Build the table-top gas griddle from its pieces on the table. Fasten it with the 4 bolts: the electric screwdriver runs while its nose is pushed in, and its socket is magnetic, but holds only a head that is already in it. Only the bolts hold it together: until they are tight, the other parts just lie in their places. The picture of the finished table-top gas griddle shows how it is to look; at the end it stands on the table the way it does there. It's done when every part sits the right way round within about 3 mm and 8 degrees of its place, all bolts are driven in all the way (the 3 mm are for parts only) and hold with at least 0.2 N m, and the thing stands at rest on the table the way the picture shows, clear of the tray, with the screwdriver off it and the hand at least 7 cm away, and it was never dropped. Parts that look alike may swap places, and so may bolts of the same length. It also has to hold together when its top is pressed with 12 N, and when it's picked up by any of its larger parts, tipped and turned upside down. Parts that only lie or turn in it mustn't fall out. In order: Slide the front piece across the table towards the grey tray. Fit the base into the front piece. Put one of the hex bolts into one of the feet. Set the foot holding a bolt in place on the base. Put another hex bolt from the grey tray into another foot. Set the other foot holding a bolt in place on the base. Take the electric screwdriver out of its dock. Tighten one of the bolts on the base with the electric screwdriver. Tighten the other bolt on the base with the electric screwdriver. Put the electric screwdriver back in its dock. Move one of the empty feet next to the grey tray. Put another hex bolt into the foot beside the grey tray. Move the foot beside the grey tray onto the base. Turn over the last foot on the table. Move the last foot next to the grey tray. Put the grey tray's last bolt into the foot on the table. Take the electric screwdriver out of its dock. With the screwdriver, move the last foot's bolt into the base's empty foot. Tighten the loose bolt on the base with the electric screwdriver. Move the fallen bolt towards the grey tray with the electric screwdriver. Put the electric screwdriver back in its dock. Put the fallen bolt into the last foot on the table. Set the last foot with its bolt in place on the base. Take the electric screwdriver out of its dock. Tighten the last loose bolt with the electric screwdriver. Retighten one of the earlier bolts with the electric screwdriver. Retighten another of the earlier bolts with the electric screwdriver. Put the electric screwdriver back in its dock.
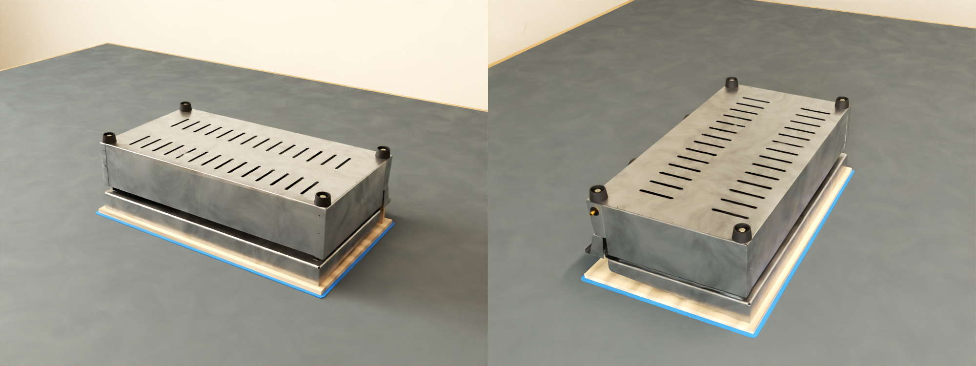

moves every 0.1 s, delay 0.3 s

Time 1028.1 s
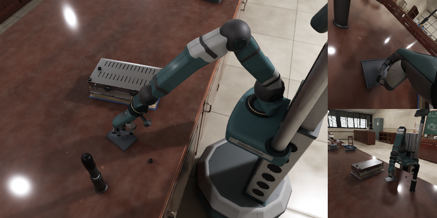C551 R459731405501599490400501496000t518539606i519552608m507544566e556625428

R518499489507487502500
R520499487508485503500
R521500486509484503500
R522500486509484503500
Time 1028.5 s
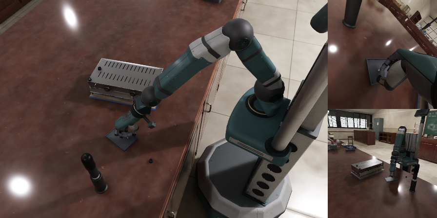C551 R465731402500600498402499481000t518539606i519552608m507544566e559623428

R521500486509484503500
R521500486508484503500
R521501486508484503500
R521502486508485503500
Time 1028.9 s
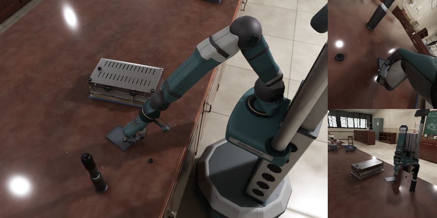C551 R473731397494599510409498459000t518539606i519552608m507544566e564620426

R519504488507486502500
R515506490506489502500t501502500
R509508494503494501500
R503509497
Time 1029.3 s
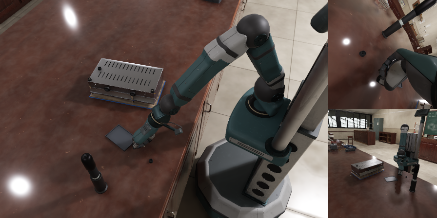C551 R480732393487598518418500442000t518539606i519552608m507544566e569618425

hold
R500502499t500502499
hold
hold
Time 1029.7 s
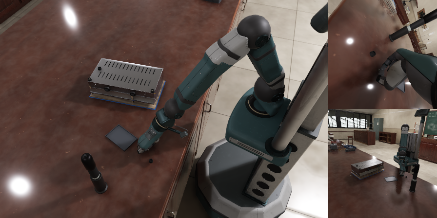C551 R482735392485597519422501438000t518539606i519552608m507544566e568619424

hold
hold
hold
hold
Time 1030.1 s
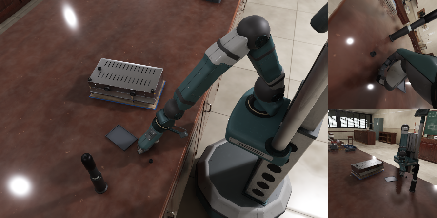C551 R483735392485597519422501438000t518539606i519552608m507544566e568619424

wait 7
Rt500501500i500499500
Rt500499500i500501500
Rt500497500i500503500
Rt500494502i499505500
Rt500494501i499509500m500499503
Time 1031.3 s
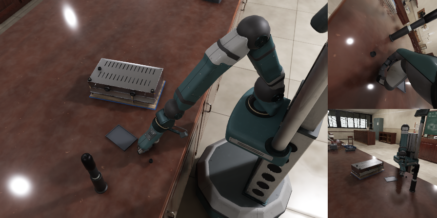C551 R483735392486597519422501438000t518538606i519552608m507544566e568619424

Rt500496500m500498504
Rm500499504
Rm499500505
hold
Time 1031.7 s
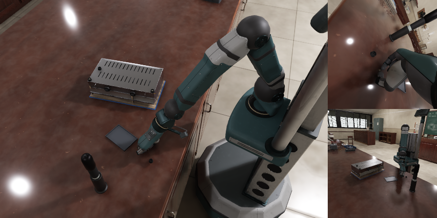C551 R483735392486597519422501438005t518532607i518560608m507543569e568619424

hold
hold
hold
hold
hold
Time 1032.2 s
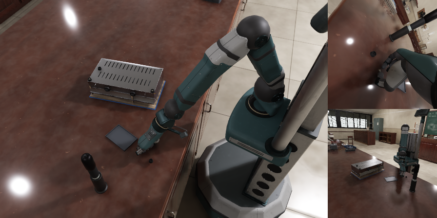C551 R483735392485597519422501438007t518531607i518563608m506543574e568619424

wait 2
Rt500497500i500503500
R500496501498502499500
R501493502496506499500t499495500i499505500
R501492503493510498500t499494500i499506500
R500494503491513496500t499495500
R500495503490515496500t499491502i499508500
R500495503490515496500t499494500i499505500
R500495503490514496500t498490503i498510503
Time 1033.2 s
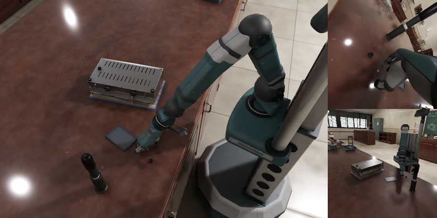C551 R483732392491599512414498449017t517525606i517569608m506543574e570618425

R500495503491514496500t499496500i499504500
R501495503491514496500t499492508i499510510
R502496503491513497500t500493508i500507508
R501496502492512498500t500491513i500509512
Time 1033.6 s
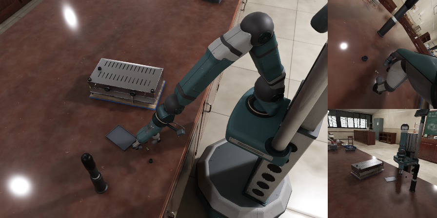C551 R483730393497600501406497466030t515516609i516578610m506543574e571617426

R500497502494509498500i500504507
R500498501497505499500
Rt500500501
Rt500499500
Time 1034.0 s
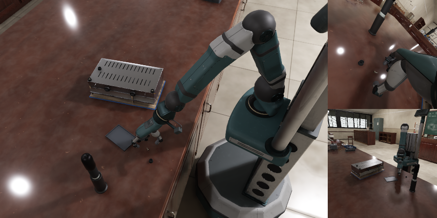C551 R484728393500599489401498483045t515506621i515589622m506543574e572616427

R500500500500500500500
hold
hold
hold
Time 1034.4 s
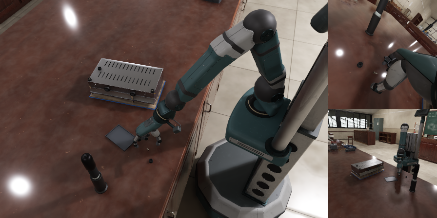C551 R484728393501599487401499486046t515505623i515589624m506543574e572616427

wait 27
R494499496501497501500
R486498489503493504500
R478498482505489506500
R475498479506487508500
R479501482505489507500
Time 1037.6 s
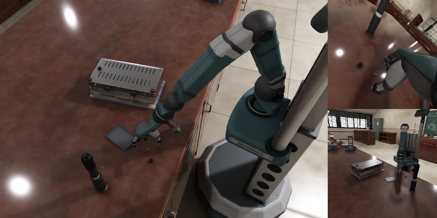C551 R480728390498599490402496480047t515504623i515589624m506543574e571617426

R487506489504493505500
R495508496
R502506500
R506502503500500501500
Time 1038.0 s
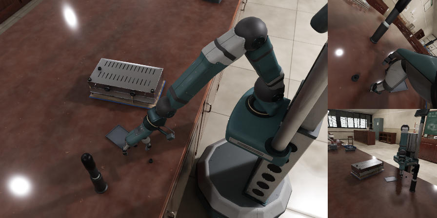C551 R472729385491600496406490466047t515504623i515589624m506543574e565621423

R507500504
R507500504
R506500505
R505500506500501500500t498500500
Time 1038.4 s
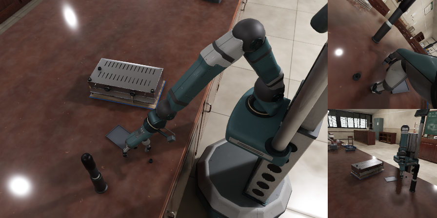C551 R474730385490599496407489466047t515504623i515589624m506543574e565621423

R504500506t500499500
R504500506500501500500
R503500507500501500500
R501500508500502500500
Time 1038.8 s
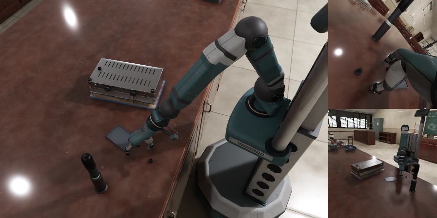C551 R476730388490599496406489467047t514504623i515589624m506543574e567620424

R500499509t498500500
R499499509500502500500
R499500508t500501500
R498501507500502500500t501500500
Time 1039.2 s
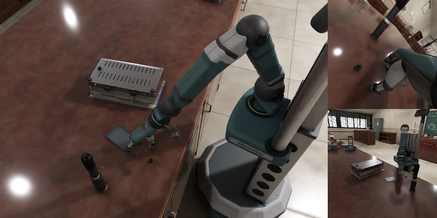C551 R477730391490599497406489469047t515504623i515589624m506543574e568619425

R497501506
R496500505
R497500505500501500500
R497500504
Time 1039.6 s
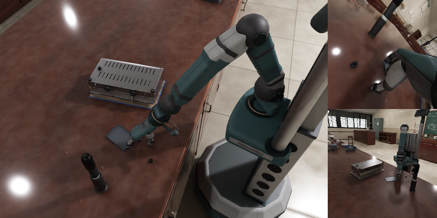C551 R476730393490599497405489471047t515504623i515589624m506543574e567619426

R498500503t498500500
R498500503t500500501
R499499502500501500500t500501499i500499498
R501496502t501506494i501489485
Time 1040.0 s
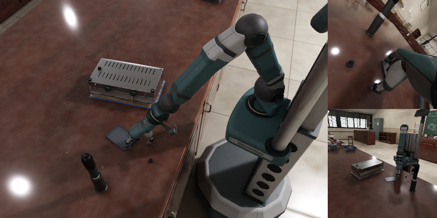C551 R475730395490599497405489472047t515504623i515589624m506543574e567619426

R503492501499501499500t501511485i501489484
R506492504497505497500t501510485i501491488
R509497509494510495500t501509489i501491496
R511501513492513493500t501510496i502488500
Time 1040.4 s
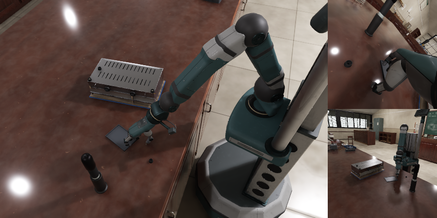C551 R475728396491599496404490474032t516514613i516577609m506543574e568618427

R511501515492514493500t501511499i501488500
R510502513493513494500t501509500i501495500
R507501510495510495500t500506500i500497500
R504500506497506497500t500505500i500498500
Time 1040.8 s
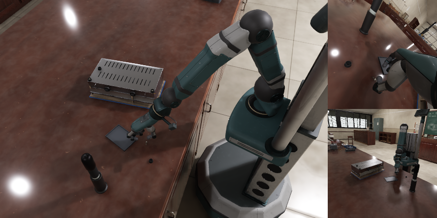C551 R479728400497599488401496490016t517524607i518566608m506543574e571617429

Rt500497499i501495498
Rt500505496i502489494m500500498
Rt501512493i503485491m500500497
Ri502489494m500500497
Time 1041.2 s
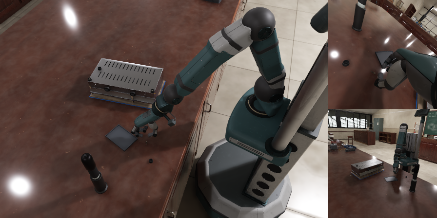C551 R482728402500598482400500500008t517529606i518561607m506543574e572616430

Rt500497502i498509505m500500502
Rm500500502
Rt500494504m500500502
Rm500501502
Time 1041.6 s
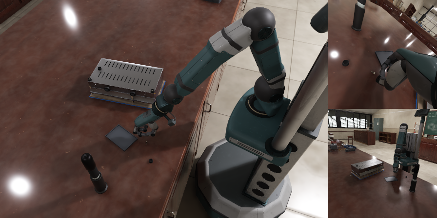C551 R482728402500598482400500500000t518538602i520552603m506543571e572616430

hold
hold
hold
hold
hold
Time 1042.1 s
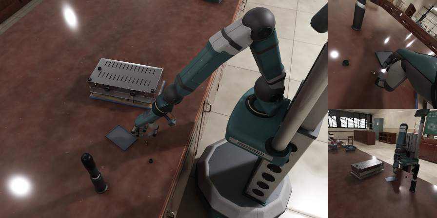C551 R482728402500598482400500500006t518532606i518562608m506544574e572616430

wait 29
Rt500501500i500499500
R500503497t500502500m500500499
R500507492499500500500t500504499i501496499m500500497
R500511489498500500500t499500500i500499500m500499500
R500512489498500500500t500499500m500500501
R500512492t500498501
R500511496
R500507499
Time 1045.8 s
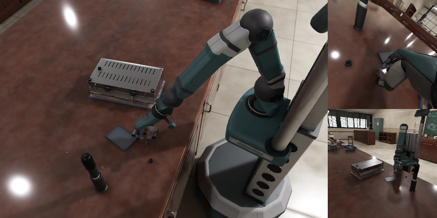C551 R481731399501598481400501500003t518534606i518560607m506543573e569618428

R501503500
hold
hold
hold
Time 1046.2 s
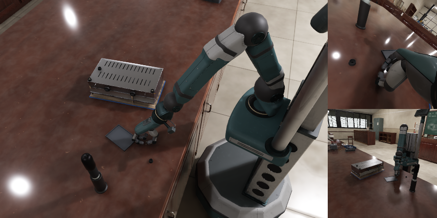C551 R481735397501598480400501500005t518533607i518561608m506543574e567619427

hold
R500501500
hold
R500501500
hold
R500501500
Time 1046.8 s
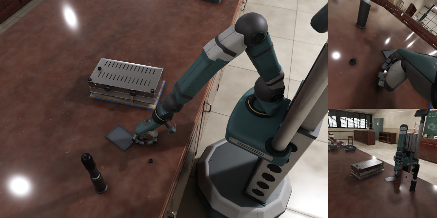C551 R482736397501598480400501500005t518533607i518561608m506543574e567619427

hold
R500501500
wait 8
Ri500501500
hold
hold
hold
hold
Ri500500501
hold
Rt500502500i500498500
Rt500505500i501495500
hold
Ri500495500
Ri500495500
Ri500495500
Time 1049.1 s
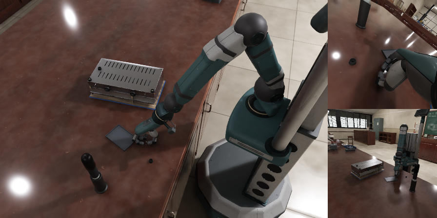C551 R481736397501598480400500500000t518536606i519558608m506544574e567619427

R500501500t500502500
Rt500503500
Rt500504500i500498500
Rt500499500i500499500
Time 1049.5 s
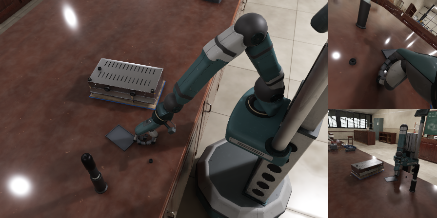C551 R482736397501598480400501500000t518538606i519553608m506544574e567619427

Rt500501499i501497499m500500499
Ri501497498m500500497
Rt500502499m500500497
R500500500m500500497
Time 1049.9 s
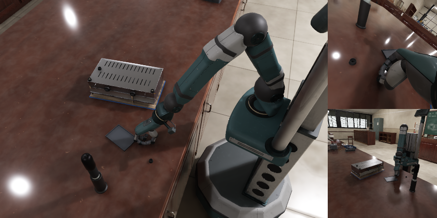C551 R481736397501598480400500500000t518539606i519552608m506544574e567619427

R500498500m500500497
R500494500m500500497
R500492500m500500497
R500491500
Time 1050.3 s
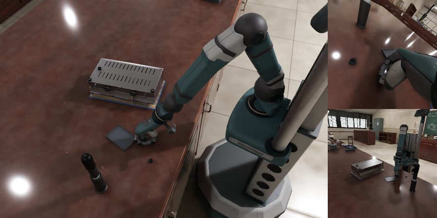C551 R482736397501598480400501500000t518539606i520552608m506544570e567619427

R500492500
R500494500
hold
hold
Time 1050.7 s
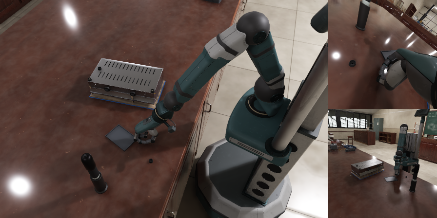C551 R481732397501598480400501500000t518539606i520552608m506544567e569618428

hold
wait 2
R500500500498503500500
R500500501495506501500
R501501501492509501500
